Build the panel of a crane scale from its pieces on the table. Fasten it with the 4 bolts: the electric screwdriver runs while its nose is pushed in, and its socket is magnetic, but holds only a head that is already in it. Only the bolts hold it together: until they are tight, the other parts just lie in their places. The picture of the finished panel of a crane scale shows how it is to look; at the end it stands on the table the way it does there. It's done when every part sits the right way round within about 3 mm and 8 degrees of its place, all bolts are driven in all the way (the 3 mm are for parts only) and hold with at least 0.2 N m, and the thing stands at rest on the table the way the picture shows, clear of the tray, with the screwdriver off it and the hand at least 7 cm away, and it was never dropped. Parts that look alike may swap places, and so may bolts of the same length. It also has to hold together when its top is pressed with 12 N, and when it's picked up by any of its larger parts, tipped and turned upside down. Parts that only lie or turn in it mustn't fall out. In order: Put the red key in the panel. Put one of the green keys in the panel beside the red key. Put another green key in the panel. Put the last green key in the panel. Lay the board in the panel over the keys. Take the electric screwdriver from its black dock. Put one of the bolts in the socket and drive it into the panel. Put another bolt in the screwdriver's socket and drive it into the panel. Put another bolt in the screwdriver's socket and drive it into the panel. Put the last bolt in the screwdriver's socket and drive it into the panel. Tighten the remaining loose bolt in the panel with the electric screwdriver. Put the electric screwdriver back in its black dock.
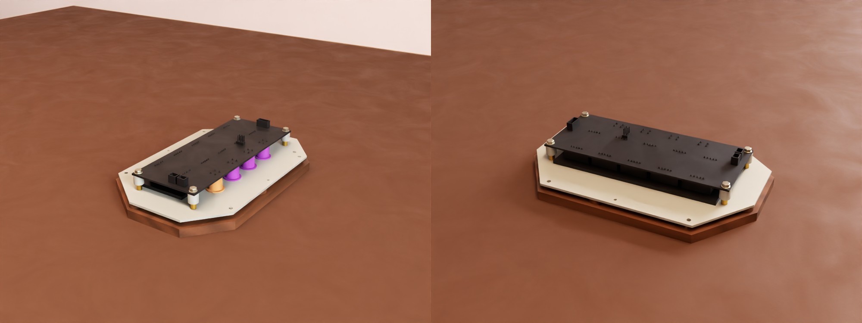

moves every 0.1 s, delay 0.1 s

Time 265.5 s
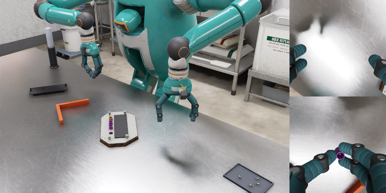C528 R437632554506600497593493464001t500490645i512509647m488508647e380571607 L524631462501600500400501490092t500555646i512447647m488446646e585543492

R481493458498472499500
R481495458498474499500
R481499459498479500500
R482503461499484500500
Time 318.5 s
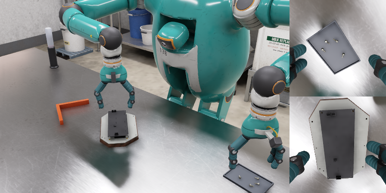C528 R472627480501600500599499510083t500449646i512550647m488550647e427564540 L569631404501600500400501490092t500555646i512447647m488446646e630543434

hold
R500500500
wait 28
R500498500500501500500
R500490500500504500500
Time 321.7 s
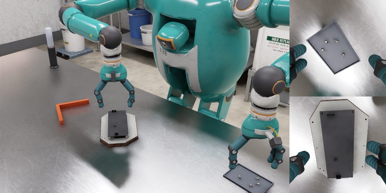C528 R472627480501600500600499510083t500449646i512550647m488550647e427564540 L569631404501600500400501490092t500555646i512447647m488446646e630543434

R498481504500509500500
R492473513500516500500
R484472524500521500500
R477478534500522500500
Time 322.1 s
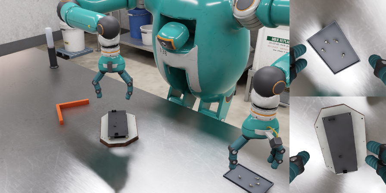C528 R468616485501600499599499488083t500449646i512550647m488550647e423559546 L569631404501600500400501490092t500555646i512447647m488446646e630543434

R473486540501522500500
R471488543501522500500
R471488543501522500500
R472489542501522500500
